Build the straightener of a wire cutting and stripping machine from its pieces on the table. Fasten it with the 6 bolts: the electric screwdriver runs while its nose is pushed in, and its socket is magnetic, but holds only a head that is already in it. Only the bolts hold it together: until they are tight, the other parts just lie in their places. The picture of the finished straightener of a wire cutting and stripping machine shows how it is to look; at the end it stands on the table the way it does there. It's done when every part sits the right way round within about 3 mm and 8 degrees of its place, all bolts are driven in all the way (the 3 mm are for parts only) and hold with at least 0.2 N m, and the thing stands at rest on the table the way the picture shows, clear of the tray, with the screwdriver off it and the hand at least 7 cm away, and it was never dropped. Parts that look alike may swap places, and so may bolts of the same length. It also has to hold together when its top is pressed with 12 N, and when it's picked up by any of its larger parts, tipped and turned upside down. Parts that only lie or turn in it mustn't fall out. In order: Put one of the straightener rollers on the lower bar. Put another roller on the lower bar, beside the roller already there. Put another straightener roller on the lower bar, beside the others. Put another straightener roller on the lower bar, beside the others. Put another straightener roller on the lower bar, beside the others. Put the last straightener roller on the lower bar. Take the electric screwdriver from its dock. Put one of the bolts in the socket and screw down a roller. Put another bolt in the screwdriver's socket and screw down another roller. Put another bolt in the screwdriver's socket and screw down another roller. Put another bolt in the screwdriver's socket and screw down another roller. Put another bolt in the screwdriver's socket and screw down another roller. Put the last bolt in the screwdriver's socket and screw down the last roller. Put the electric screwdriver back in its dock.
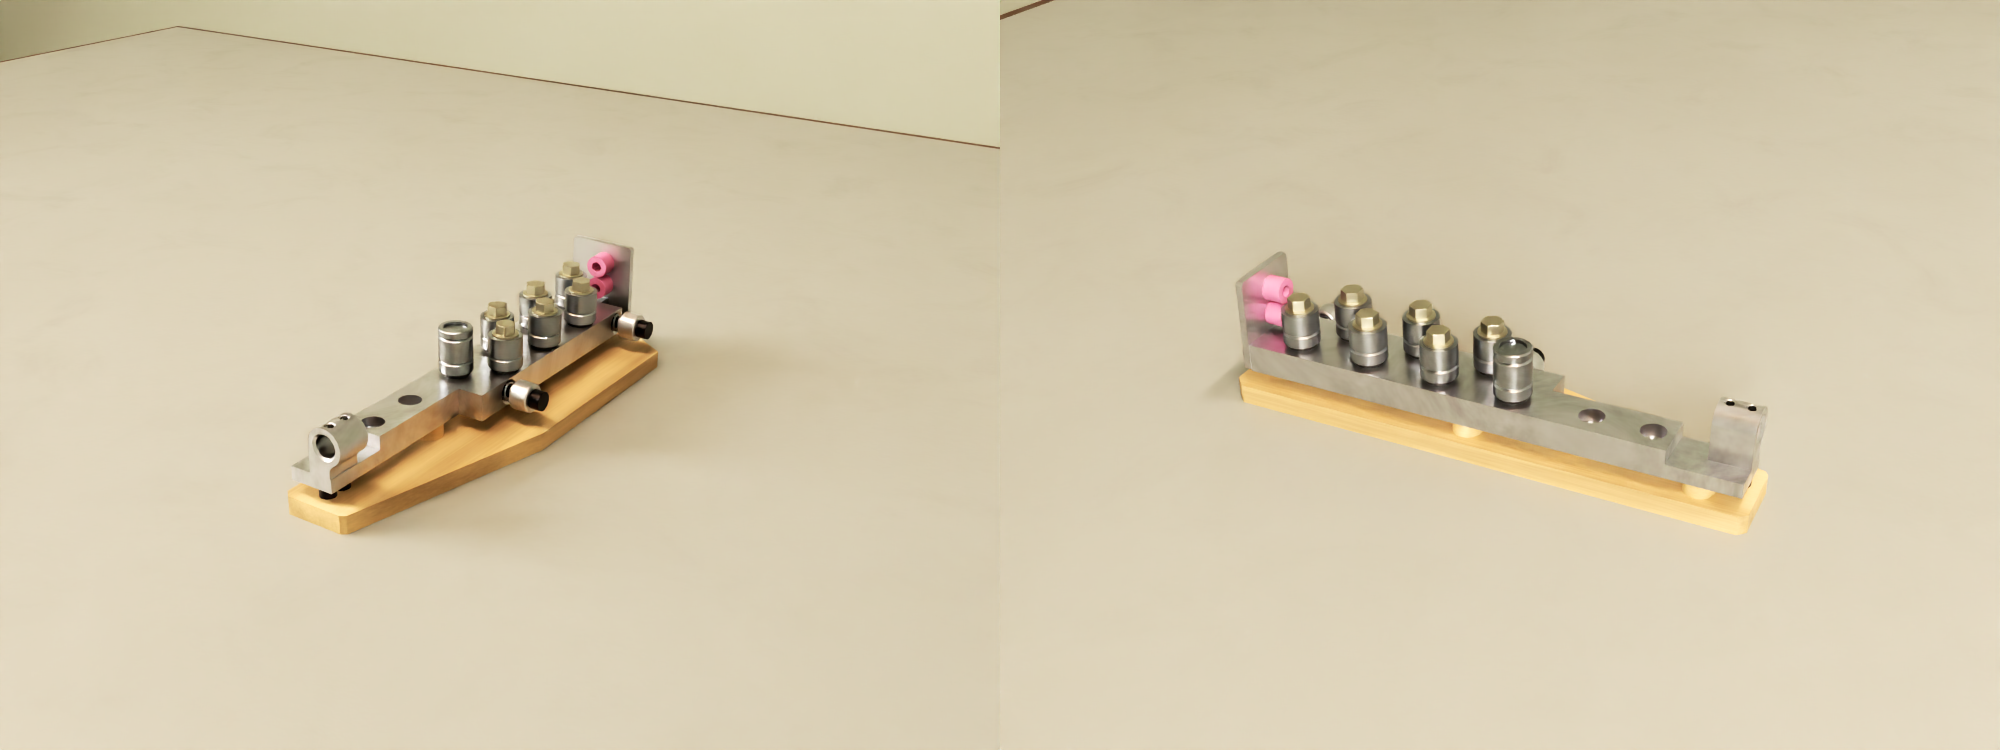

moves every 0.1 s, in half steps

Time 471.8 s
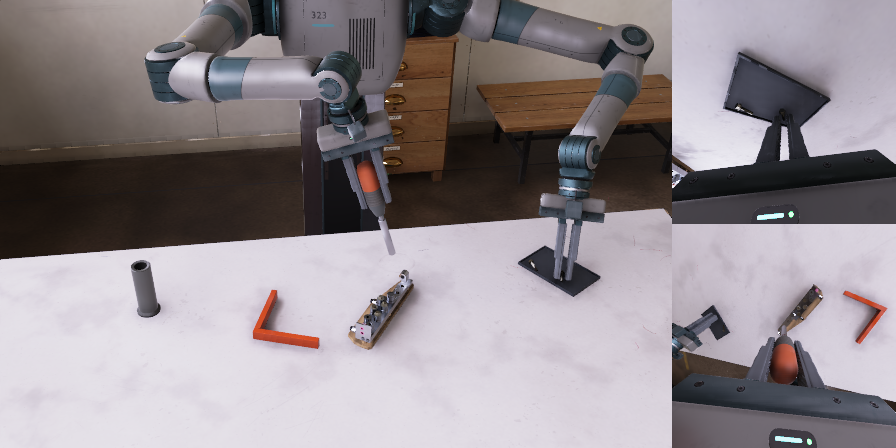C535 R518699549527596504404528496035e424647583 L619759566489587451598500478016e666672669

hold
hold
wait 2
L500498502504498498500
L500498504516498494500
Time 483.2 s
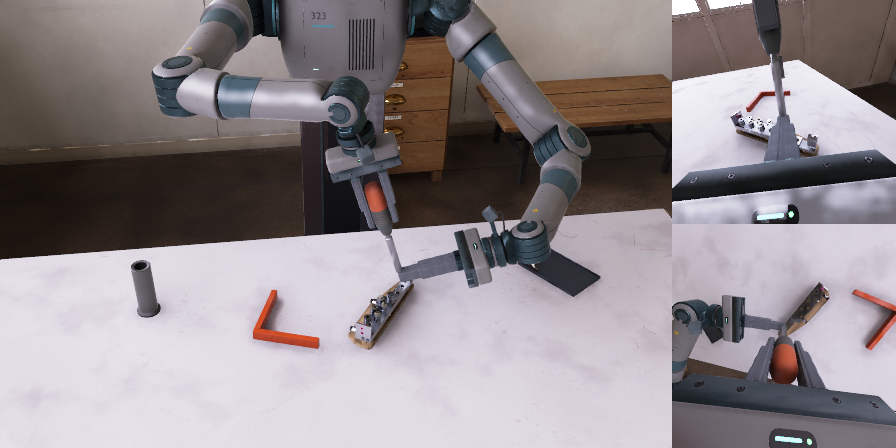C535 R522710549528596504404528496035e426653583 L530744550404528497497500600000e628715631

R498498502
R498496502
R498494502
R496492502
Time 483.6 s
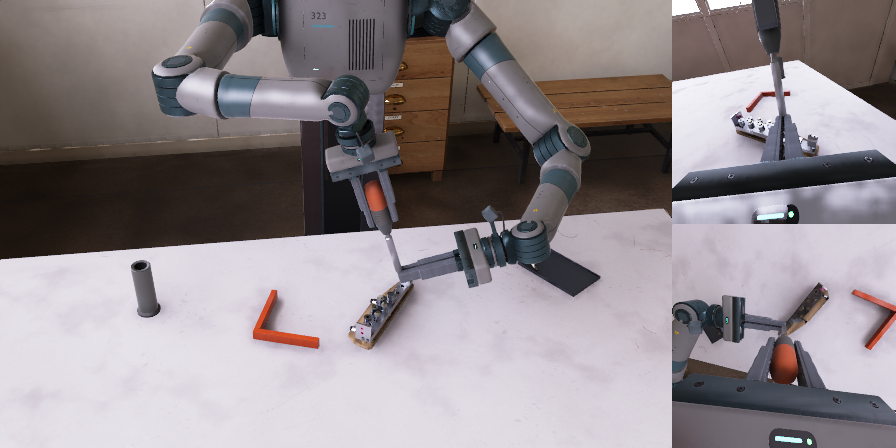C535 R522710549528596504404528496035e426653583 L530743550404528497496500600004e627715631

hold
hold
hold
hold
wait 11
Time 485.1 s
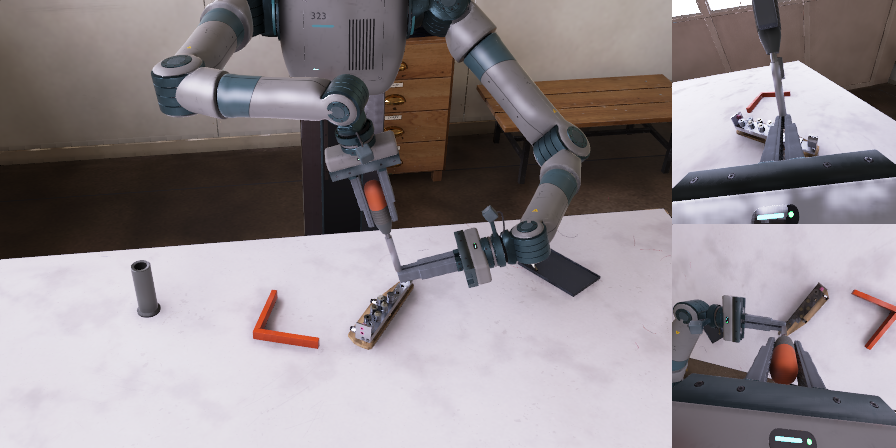C535 R522709549528596504404528496035e426653583 L530743550404527497496500600004e627715631

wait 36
L498498502500500500515
L498498502500500500512
hold
hold
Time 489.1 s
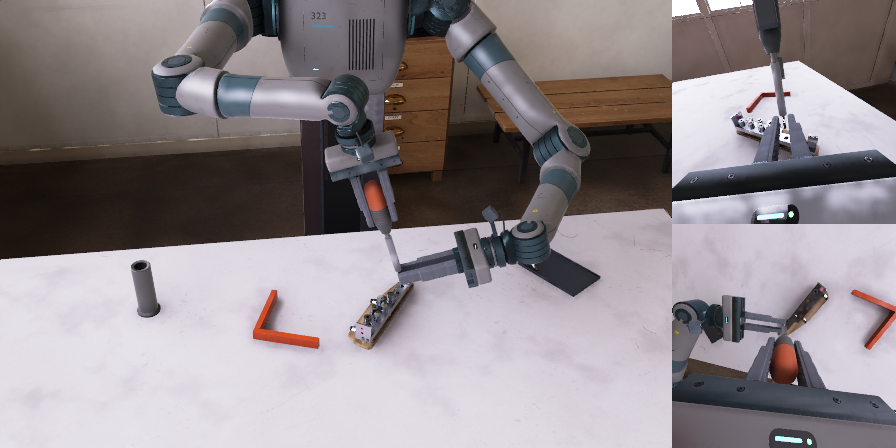C535 R522709549527596504404528496035e426653583 L530743550404527497496500600016e627715631

hold
R498496504
hold
R488492502
R474486497
R457484477 L498508502500500494500
R445486452 L496520504500500488484
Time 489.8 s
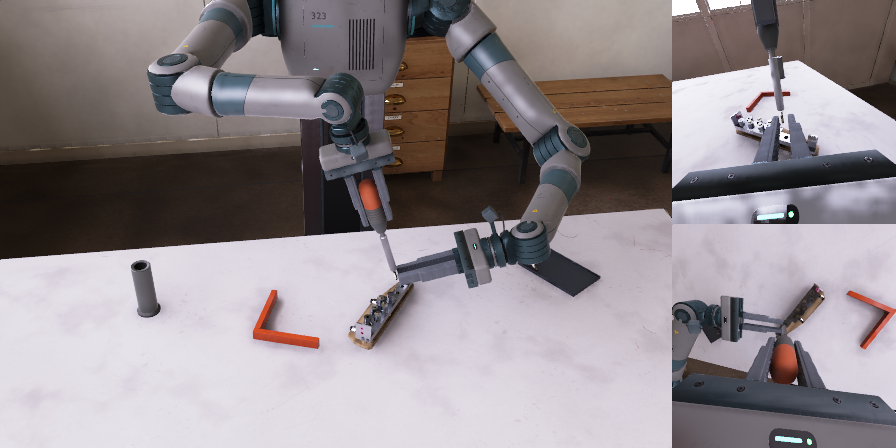C535 R518708548527596504404528496035e424652583 L530744550404528497496500600016e627715631

R440492430 L494530504501500480500
R440498418 L494536504501500476500
R442502414 L496534504501500480500
R444506414 L498528504500500486500
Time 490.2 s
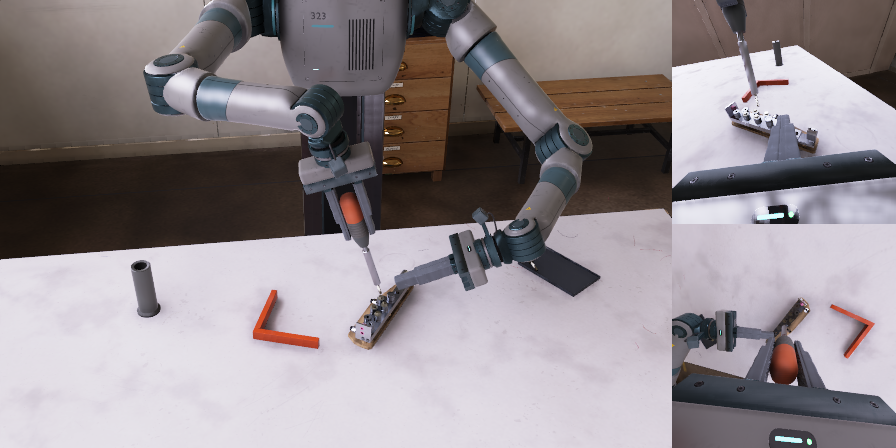C535 R509708535528596505404528496035e422652583 L529749550408538497497500600000e628713629

R454512429 L498522504
R467520451 L498518502
R481520473 L498514502
L498508502
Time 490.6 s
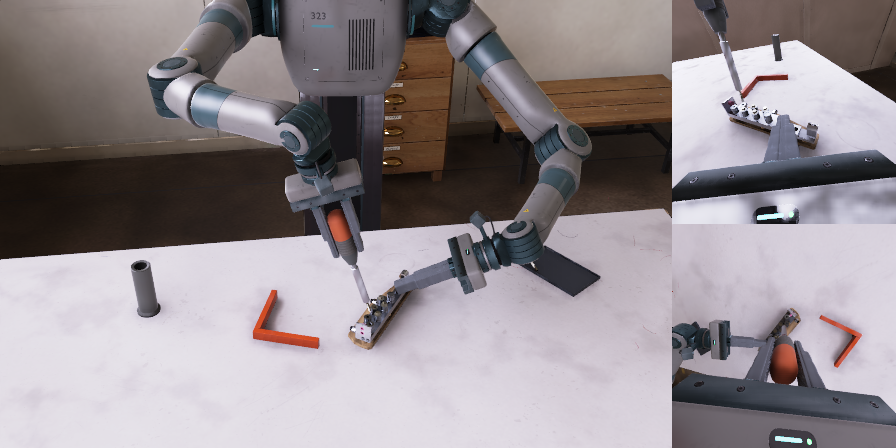C535 R505712527528596505404528496035e424654583 L529752550408540497496500600000e627713629

L498508504
hold
hold
hold
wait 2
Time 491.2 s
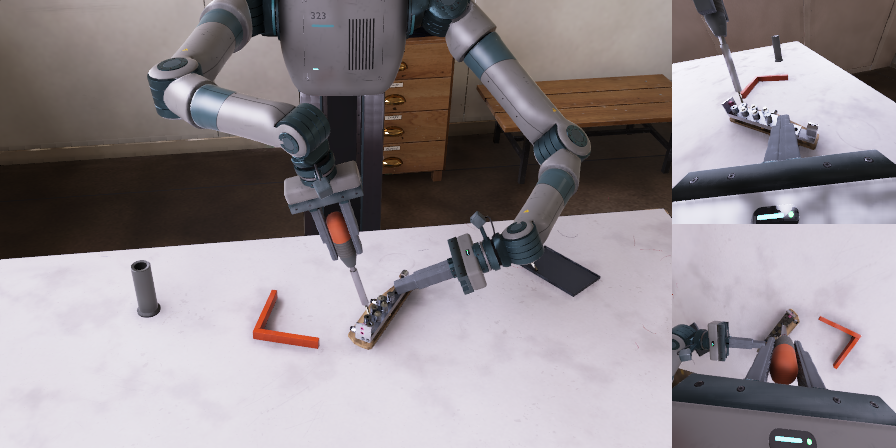C535 R504712527527596504404528496035e424654583 L529752550408539497496500600000e627714629

hold
hold
hold
hold
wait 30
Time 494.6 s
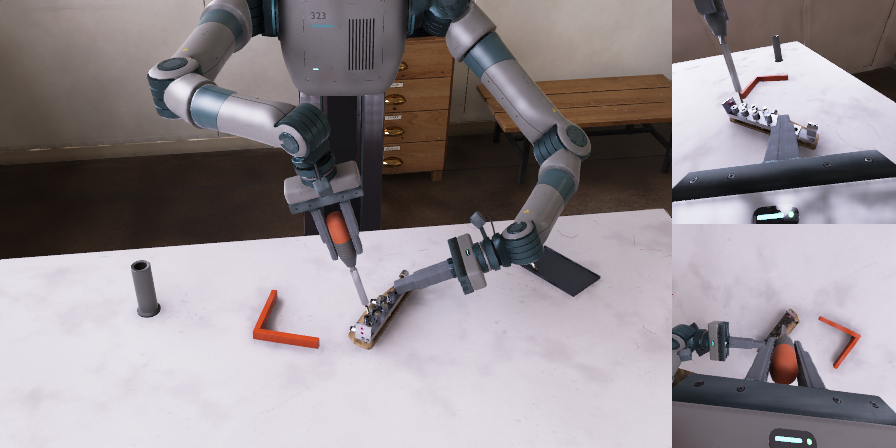C535 R504712527527596504404528496035e424654583 L529752550408539497496500600000e627714629

hold
hold
hold
hold
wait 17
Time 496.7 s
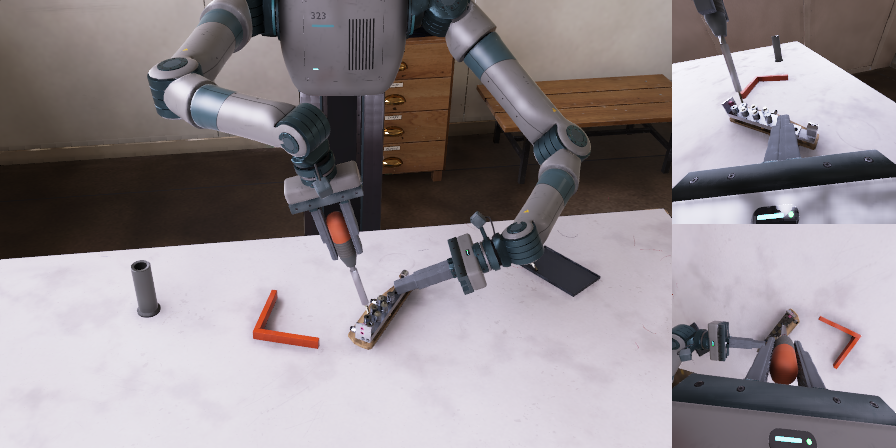C535 R504712527527596504404528496035e424654583 L529752550408539497496500600000e627714629

hold
hold
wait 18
R498498502
R496500500
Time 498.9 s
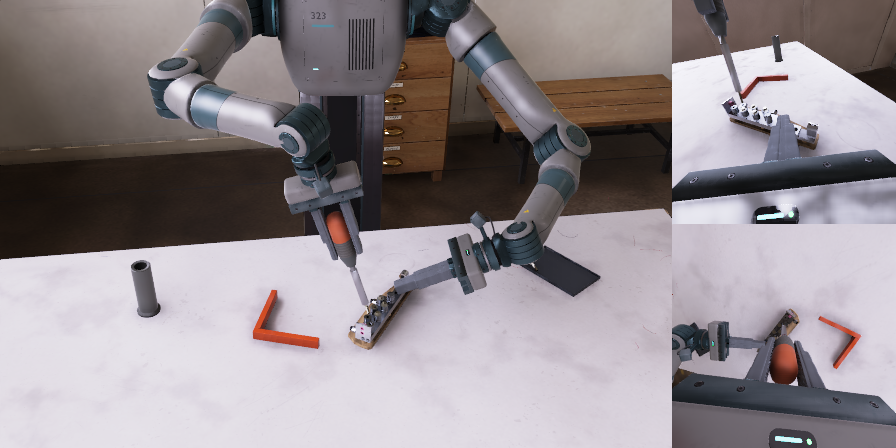C535 R504712527527596504404528496035e424654583 L529752550408539497496500600000e627714629

R496504500
R496504500
R496506500
R498504502
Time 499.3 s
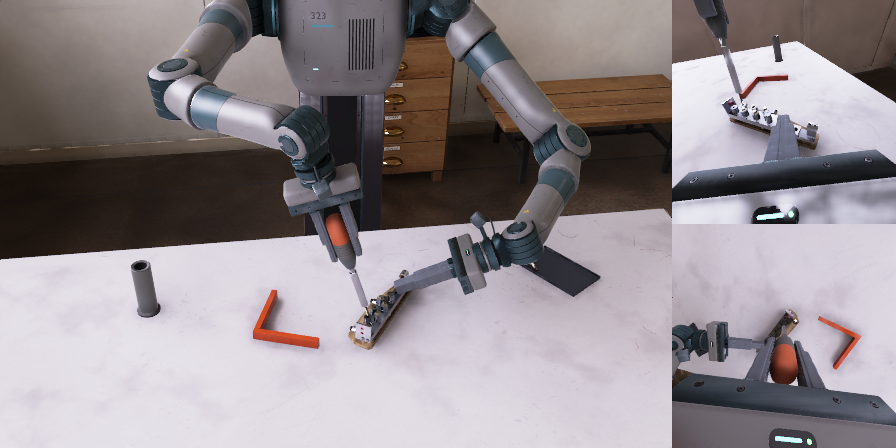C535 R504713526527596504404528496035e424655583 L529752550408539497496500600000e627714629

R498504502
hold
R496500502
hold
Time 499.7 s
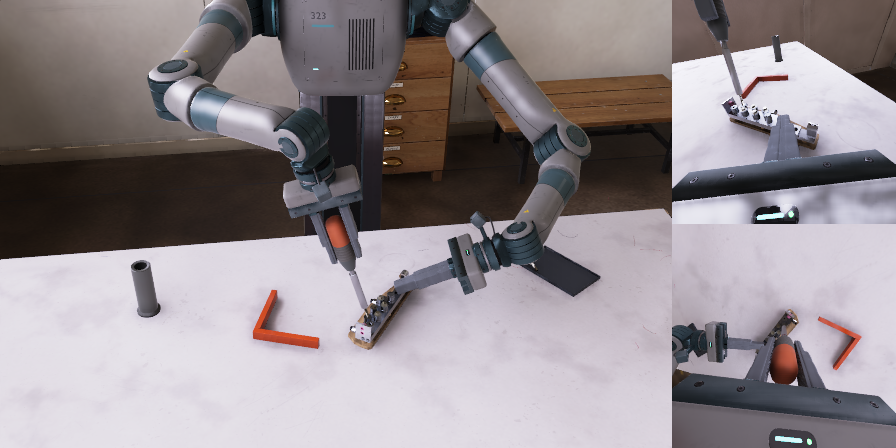C535 R504714526527596504404528496035e424655583 L529752550408539497496500600000e627714629

hold
R498496502500500502500
R502496502500500506500
R508494502500500512500
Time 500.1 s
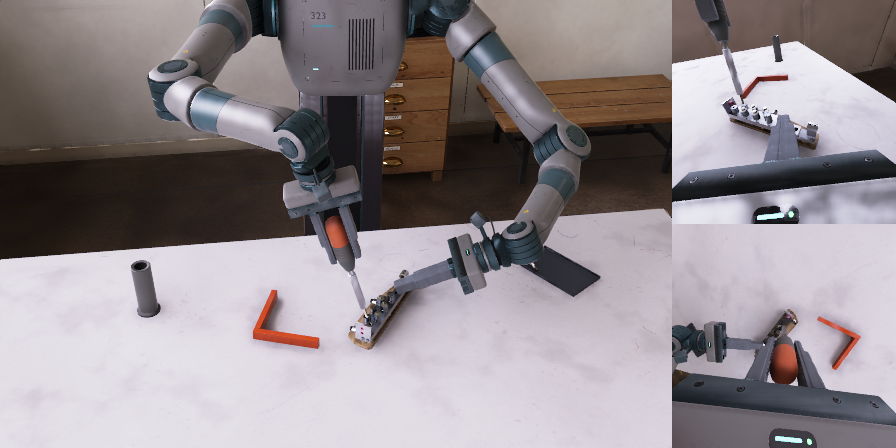C535 R504714526527596504404527496035e424655583 L529752550408539497496500600000e627714629

R516492502500500516500
R524492503497500520500
R530492503497500524500
R534492505497500526500
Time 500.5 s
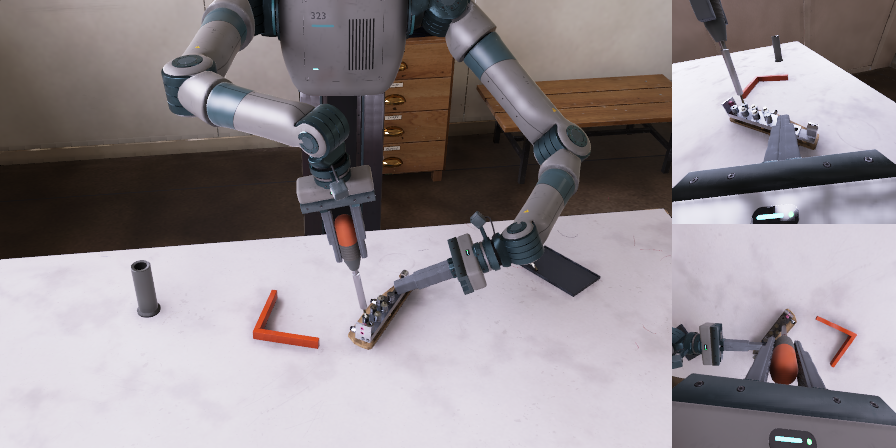C535 R507714527517598504402517496035e432652582 L529752550408539497496500600000e627714629

R536492503499500526500
R532494503499500524500
R526496503499500520500
R518498503498500514500
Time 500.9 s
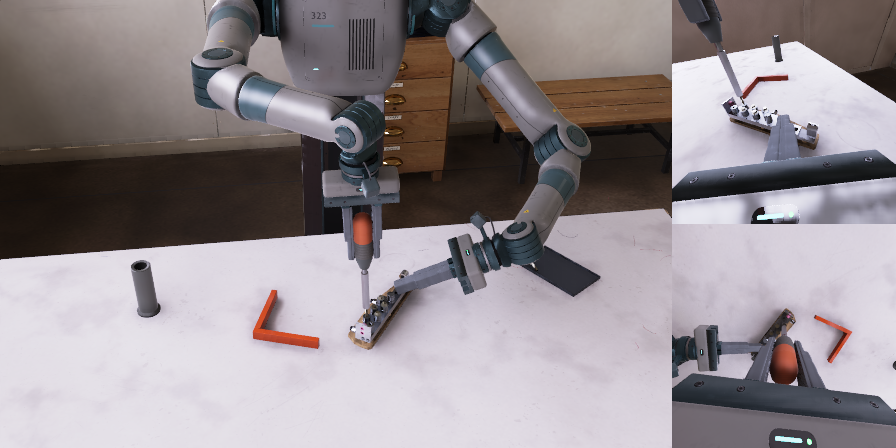C535 R513713527504600504400504496035e446649582 L529752550408539497496500600000e627714629

R510496502
hold
hold
hold
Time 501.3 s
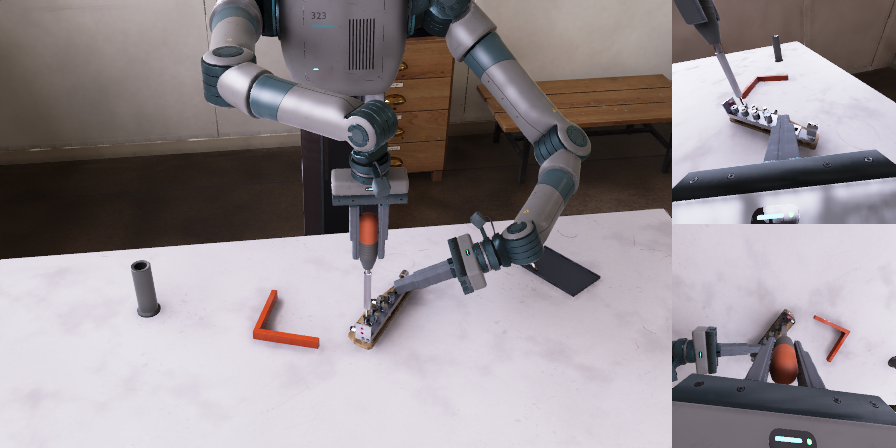C535 R514713527501600503400501496035e449648582 L529752550408539497496500600000e627714629

hold
hold
hold
hold
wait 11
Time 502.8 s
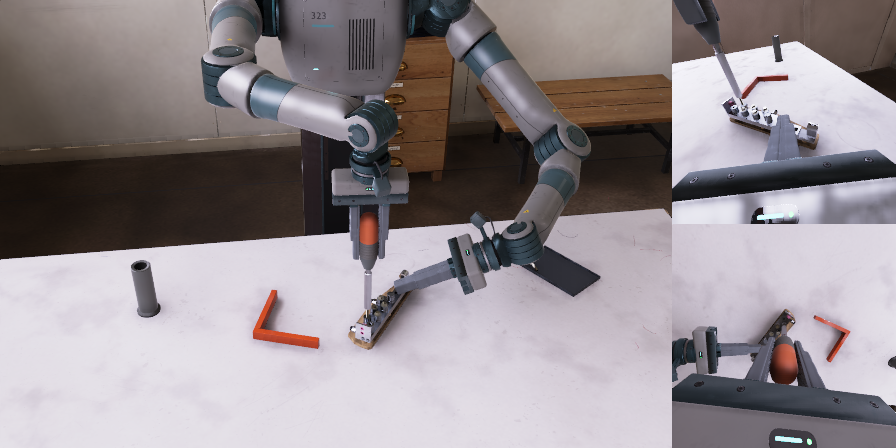C535 R514713527501600503400501496035e449648582 L529752550408539497496500600000e627714629

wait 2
R498500502
R498502502
R498506502
R498508502
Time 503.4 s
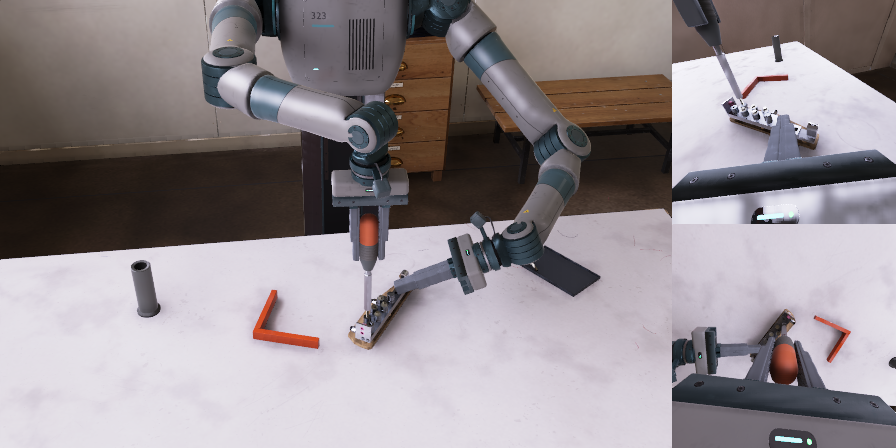C535 R514714527501600503400501496035e449648582 L529752550408539497496500600000e627714629

R498510502
R498510504
R498508504
R498506504
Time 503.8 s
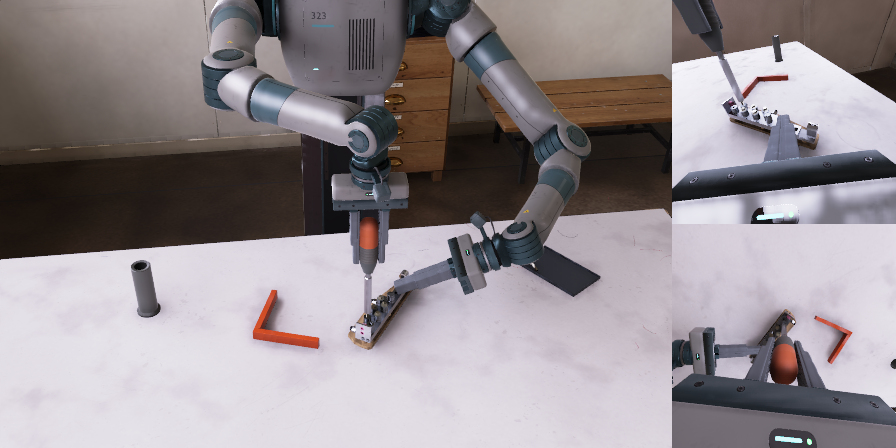C535 R514716527501600503400501496035e449649582 L529752550408539497496500600000e627714629

R498504502
R498502502
R498502502
hold
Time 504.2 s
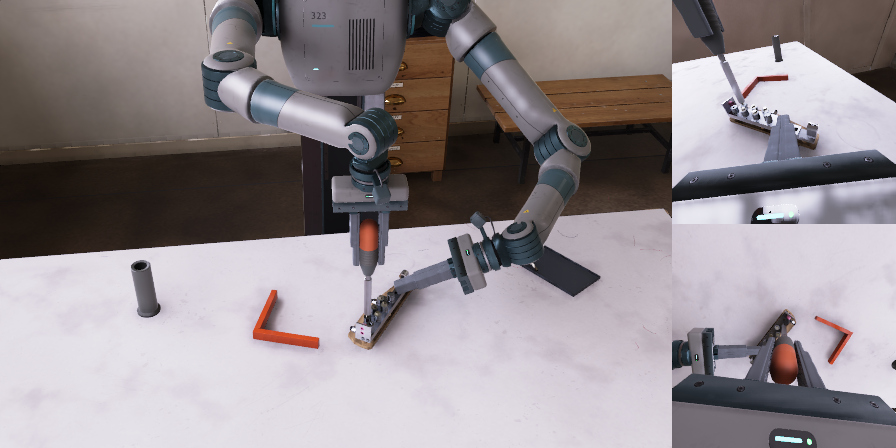C535 R514717527501600503400501496035e449650582 L529752550408539497496500600000e627714629

hold
hold
R498498502502500500500
hold
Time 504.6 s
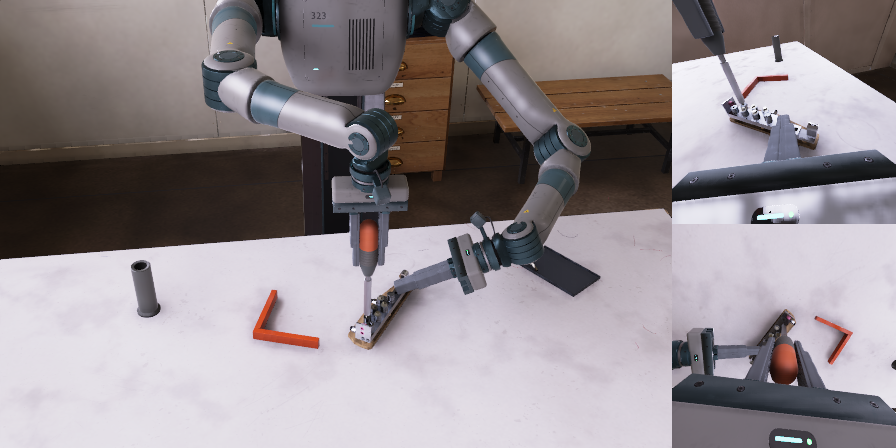C535 R514717527500600503400500496035e449650582 L529752550408539497496500600000e627714629

hold
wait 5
R498502504
R498506504
hold
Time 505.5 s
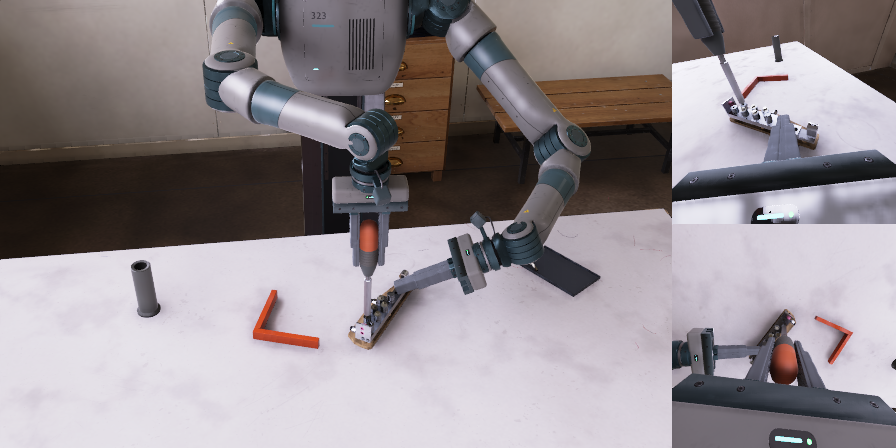C535 R514717527500600503400500496035e450650582 L529752550408539497496500600000e627714629

R498508504
hold
hold
R498506502
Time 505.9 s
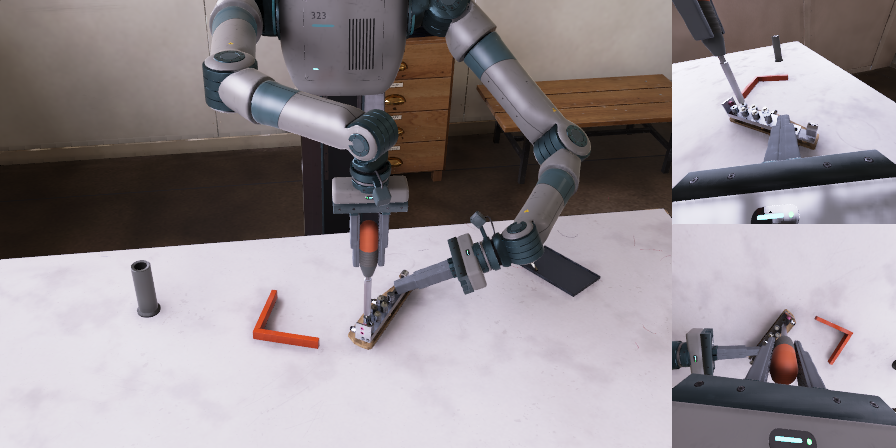C535 R514718527500600503400500496035e449651582 L529752550408539497496500600000e627714629

R498508502
hold
hold
hold
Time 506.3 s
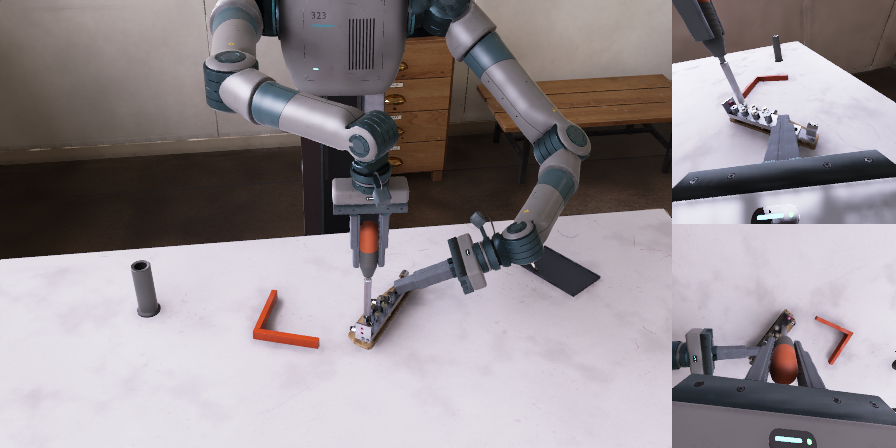C535 R514718527500600503400500496035e450651582 L529752550408539497496500600000e627714629

R498506504
hold
R498508504
hold
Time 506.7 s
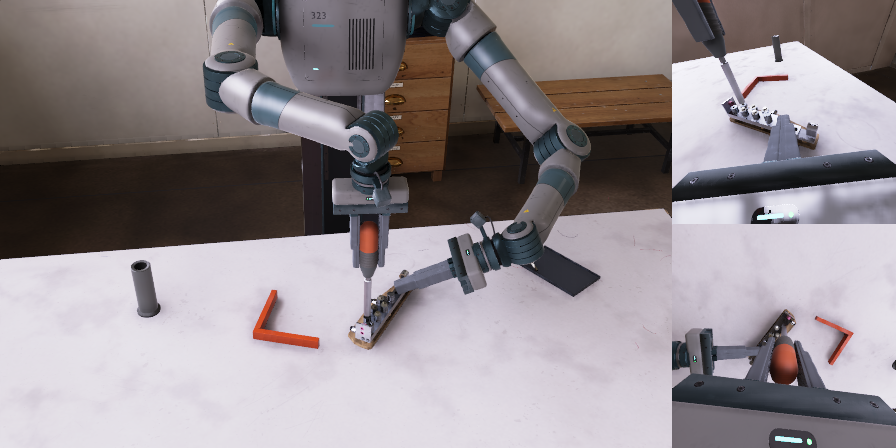C535 R514718527500600503400500496035e450651582 L529752550408539497496500600000e627714629

hold
hold
hold
hold
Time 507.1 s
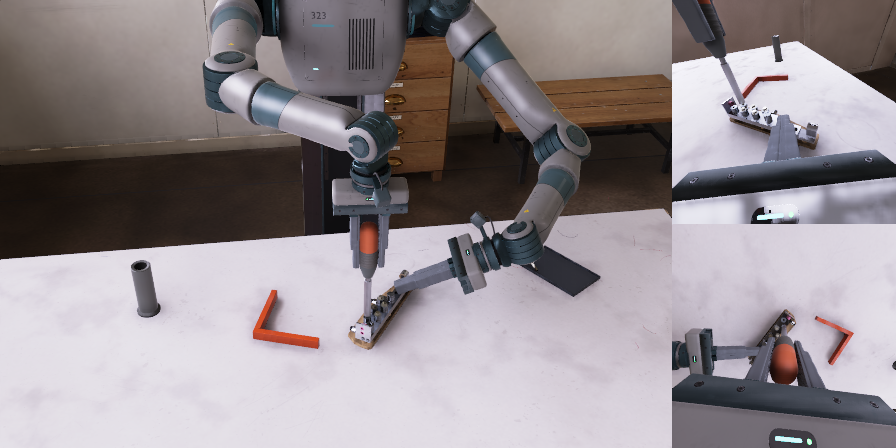C535 R514718527500600503400500496035e450651582 L529752550408539497496500600000e627714629

hold
hold
hold
hold
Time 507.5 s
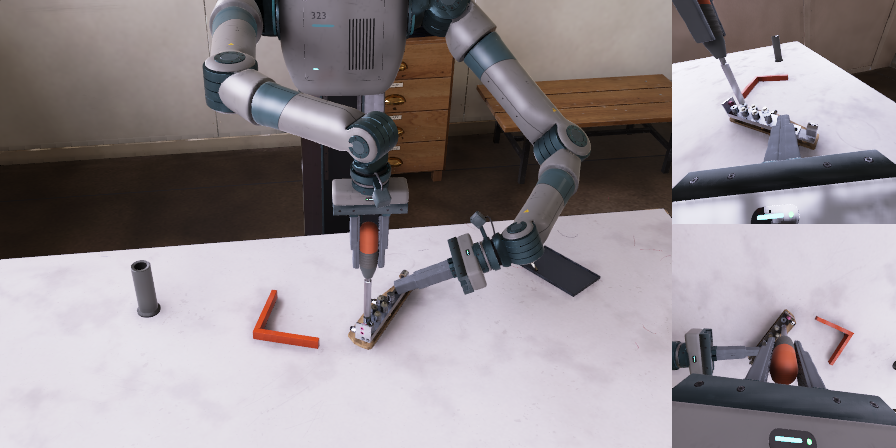C535 R514719527500600503400500496035e450651582 L529752550408539497496500600000e627714629

hold
R498506502
R498508502
hold
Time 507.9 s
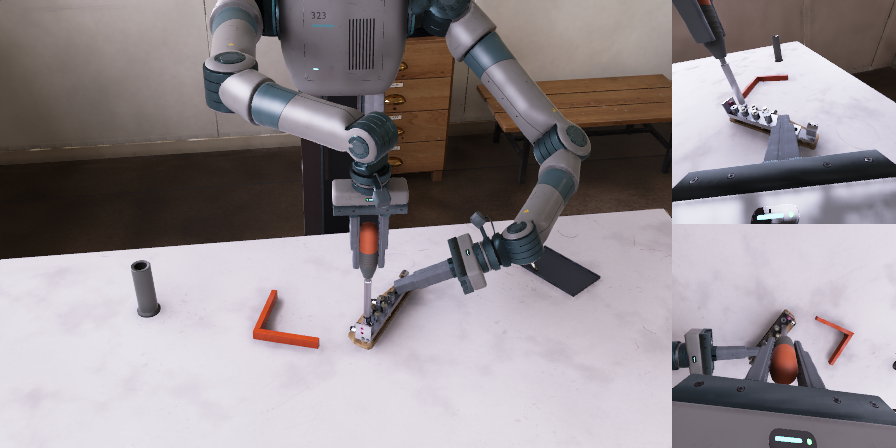C535 R514719527500600503400500496035e450651582 L529752550408539497496500600000e627714629

hold
R498506504
hold
R498506504
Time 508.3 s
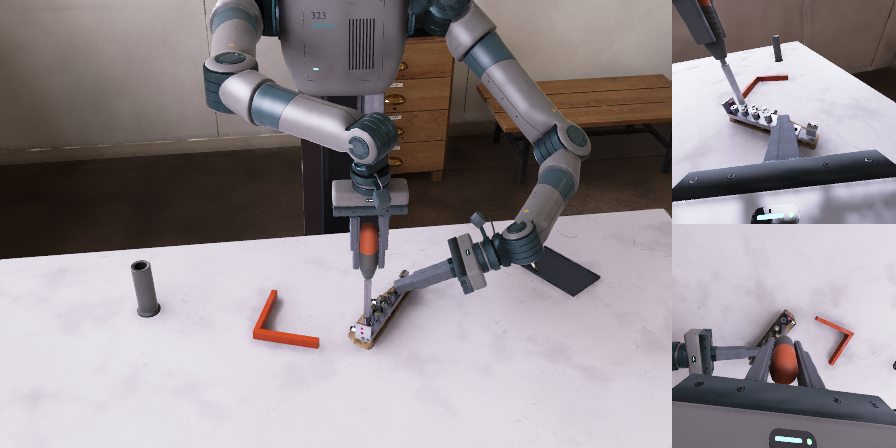C535 R514719527500600503400500496035e450651582 L529752550408539497496500600000e627714629

R498508504
hold
hold
hold
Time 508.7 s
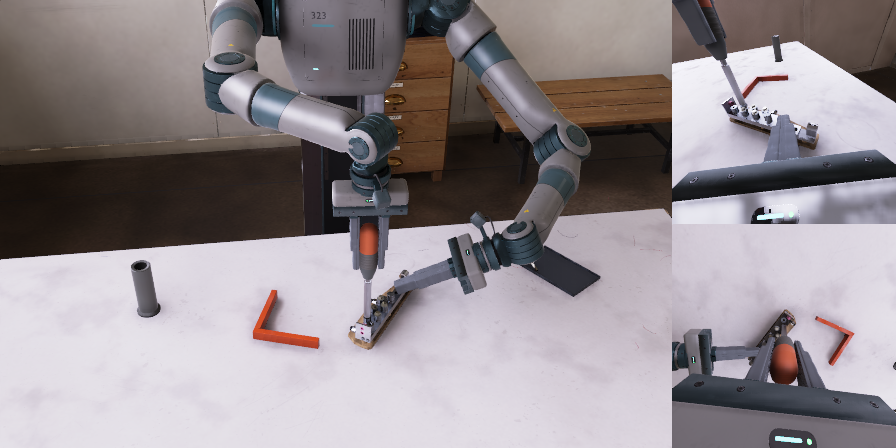C535 R514719527500600503400500496035e449651582 L529752550408539497496500600000e627714629

hold
R498506502
hold
R498508502
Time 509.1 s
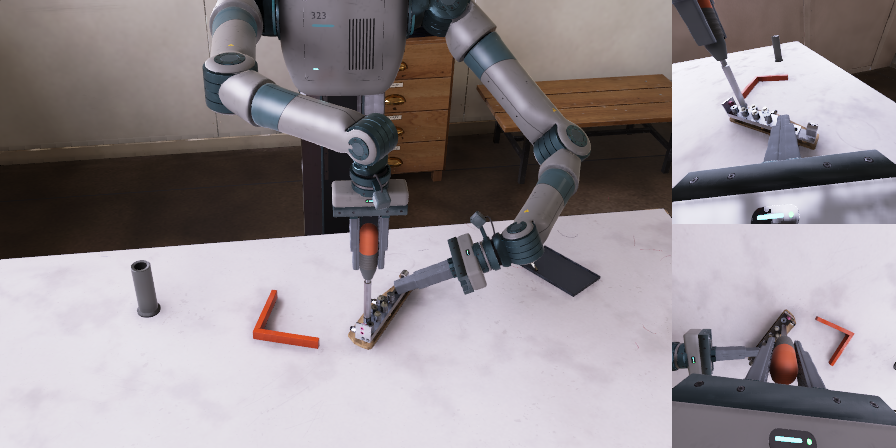C535 R514719527500600503400500496035e450652582 L529752550408539497496500600000e627714629

hold
hold
hold
hold
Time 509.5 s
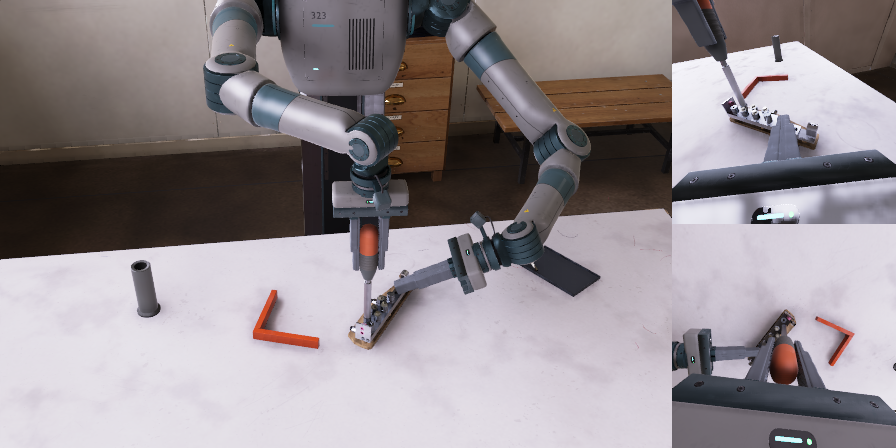C535 R514720527500600503400500495035e450652582 L529752550408539497496500600000e627714629

hold
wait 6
R498508504
hold
hold
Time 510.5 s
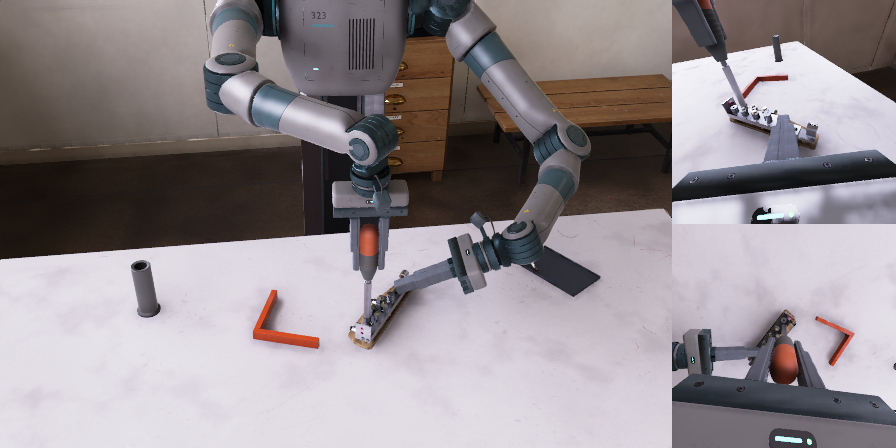C535 R514720527500600503400500496035e450652582 L529752550408539497496500600000e627714629

hold
hold
hold
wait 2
R498506502
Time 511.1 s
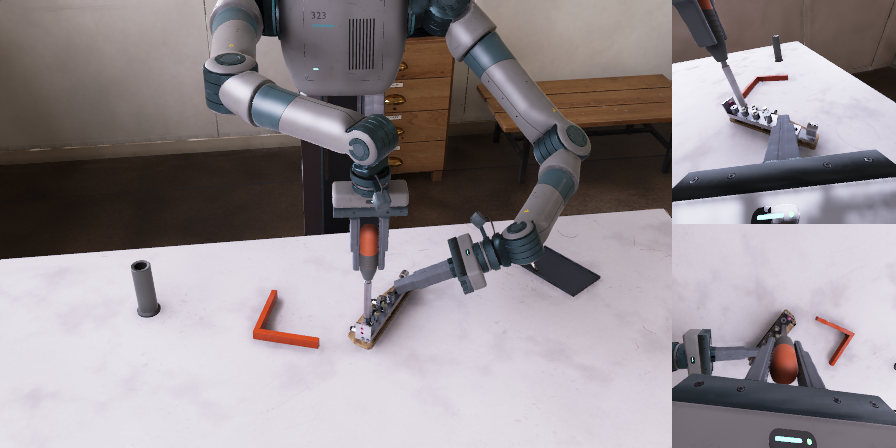C535 R514720527500600503400500496035e450652582 L529752550408539497496500600000e627714629

hold
hold
R498508504
hold
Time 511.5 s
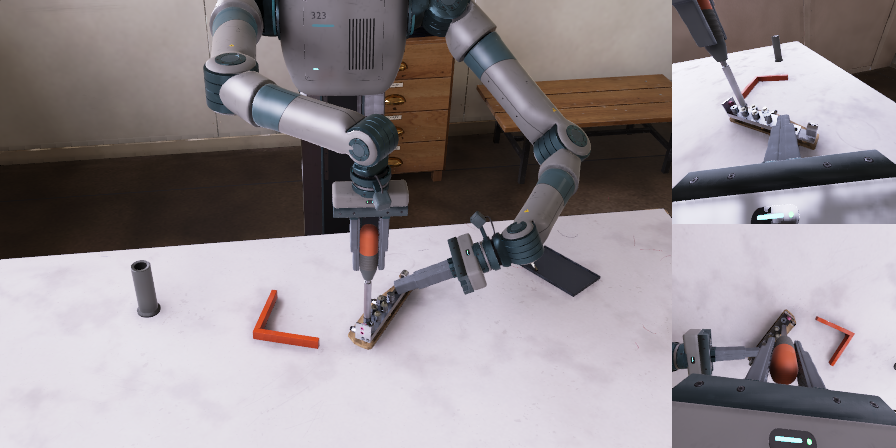C535 R514720527500600503400500496035e450652582 L529752550408539497496500600000e627714629

hold
hold
hold
hold
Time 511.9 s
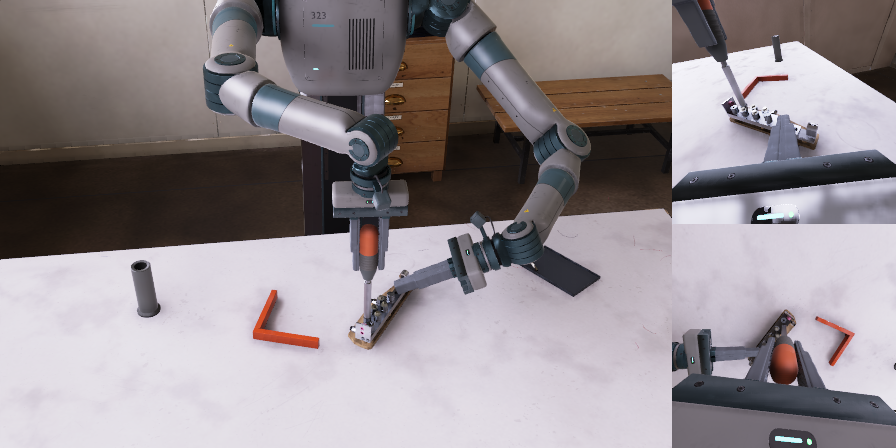C535 R514720527500600503400500496035e450652582 L529752550408539497496500600000e627714629

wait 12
R498506502
R498494502
R498476502
R498448506500500498500
R498426512500500494500
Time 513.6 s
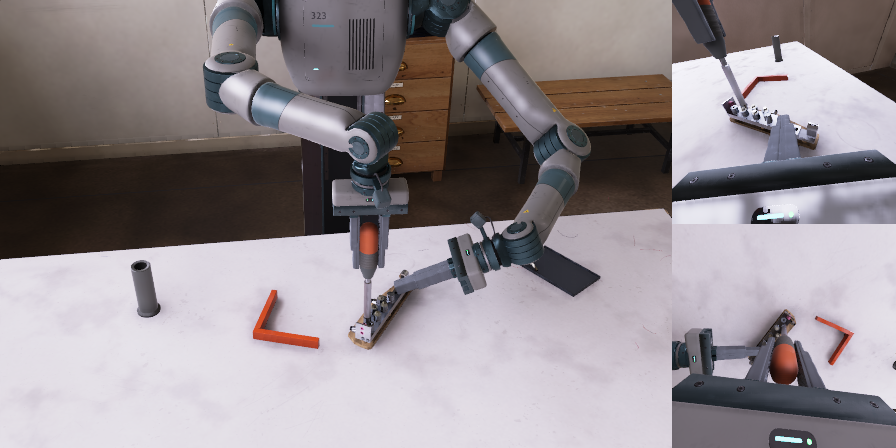C535 R514718527500600503400500496035e449651582 L529752550408539497496500600000e627714629

R499408530500500488500
R505416550501500482500
R510430566501500478500
R516444578503500476500 L498506504
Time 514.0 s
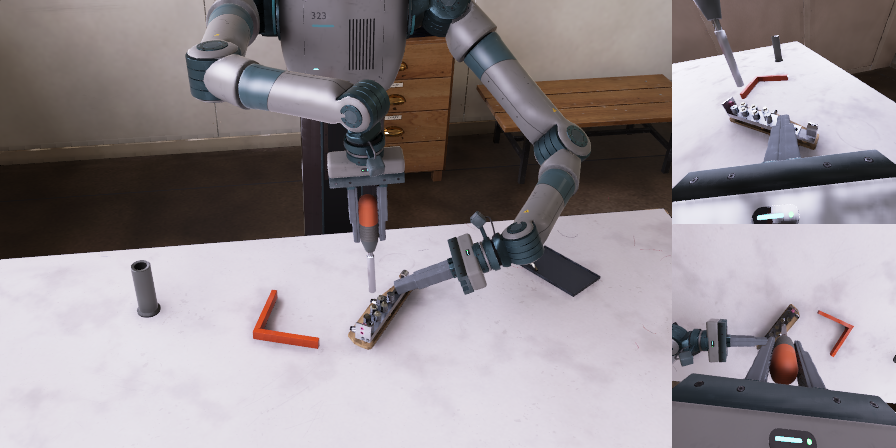C535 R515705532508600503400508496035e441645582 L529752550408539497496500600000e627714629

R518454583503500474500 L506490504
R518462585503500474500 L518468505500502496500
R514472574503500476500 L538442507498514490500
R508482562503500478500 L558422512499532480500
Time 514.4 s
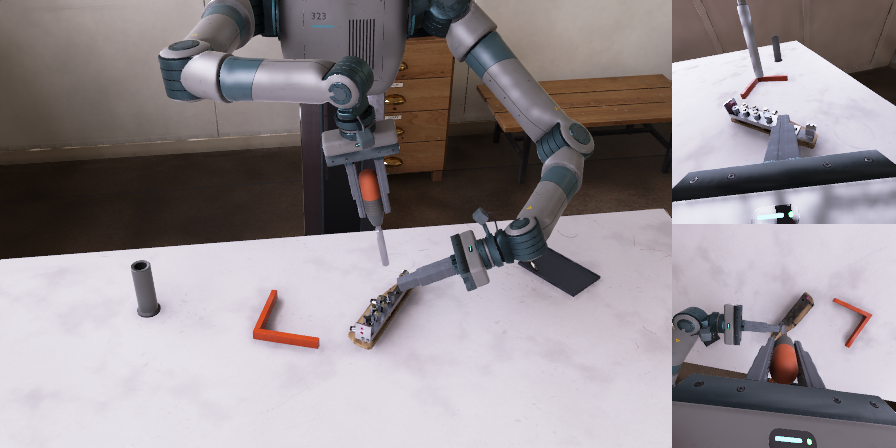C535 R518700544521598504402521496035e429645583 L532749550409541498498500600000e629711629

R503490542502500484500 L577428520495548464500
L591442525493556450540
R500496512 L599460529488560440500
L605474533482560435500
